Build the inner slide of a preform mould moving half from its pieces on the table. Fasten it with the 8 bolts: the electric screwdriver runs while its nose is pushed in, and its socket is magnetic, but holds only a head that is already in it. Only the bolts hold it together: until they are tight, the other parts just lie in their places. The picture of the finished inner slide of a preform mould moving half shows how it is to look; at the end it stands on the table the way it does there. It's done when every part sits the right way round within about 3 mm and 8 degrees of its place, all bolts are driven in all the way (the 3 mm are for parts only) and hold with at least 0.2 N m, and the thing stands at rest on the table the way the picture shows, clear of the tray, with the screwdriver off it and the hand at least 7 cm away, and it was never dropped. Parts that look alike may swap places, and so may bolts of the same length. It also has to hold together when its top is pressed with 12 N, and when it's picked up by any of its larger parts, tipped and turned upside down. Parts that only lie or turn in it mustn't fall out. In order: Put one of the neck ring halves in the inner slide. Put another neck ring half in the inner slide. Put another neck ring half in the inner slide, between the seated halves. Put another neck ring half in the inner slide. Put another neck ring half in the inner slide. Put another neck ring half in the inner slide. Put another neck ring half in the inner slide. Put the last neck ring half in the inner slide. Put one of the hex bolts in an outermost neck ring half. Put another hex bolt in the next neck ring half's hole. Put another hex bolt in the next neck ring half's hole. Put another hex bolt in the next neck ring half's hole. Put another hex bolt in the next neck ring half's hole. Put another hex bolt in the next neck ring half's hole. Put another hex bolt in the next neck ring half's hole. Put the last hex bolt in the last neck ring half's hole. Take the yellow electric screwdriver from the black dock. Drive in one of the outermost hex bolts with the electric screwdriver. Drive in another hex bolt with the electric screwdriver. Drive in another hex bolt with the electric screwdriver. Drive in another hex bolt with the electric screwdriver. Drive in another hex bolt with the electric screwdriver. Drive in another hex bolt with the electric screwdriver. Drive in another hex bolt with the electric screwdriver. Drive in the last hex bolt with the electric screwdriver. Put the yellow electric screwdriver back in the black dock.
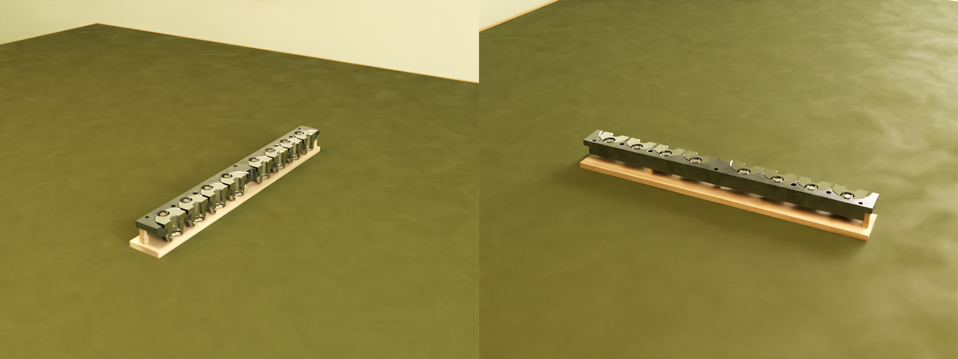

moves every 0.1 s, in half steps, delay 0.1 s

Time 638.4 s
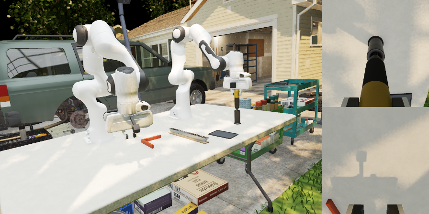C511 R464573481495599513408500461024e420454560 L628558630500600500561500421034e552446696

L500390500
L488400496500506500500
L471420493500514500500
L444444486500530500500
L417458480497542500500
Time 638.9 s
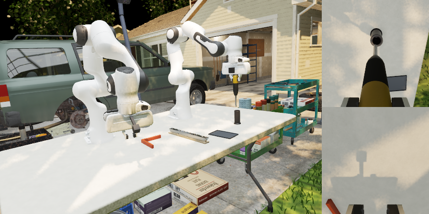C511 R464573481495599513408500461024e420454560 L625534630500600500557500418034e541445706

L400472475497548500500e463510555
L392482475497546500500
L391492474498544501500
L391498474498542501500
L391502474498540501500
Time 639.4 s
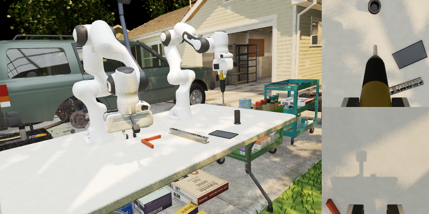C511 R464573481495599513408500461024e420454560 L600528624500600497520497402034e532447719

L391504477498538501500
L390506475498536501500
L391510474498536501500
L391512474498536501500
L392514475498536501500
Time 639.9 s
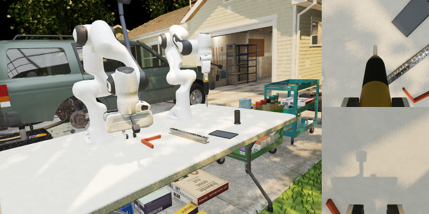C511 R464573481495599513408500461024e420454560 L572529617499600496486496401034e529450728

L392516475498538501500
L394520474498538501500
L394524474498540501500
L394528474498542501500
L395534476497544502500
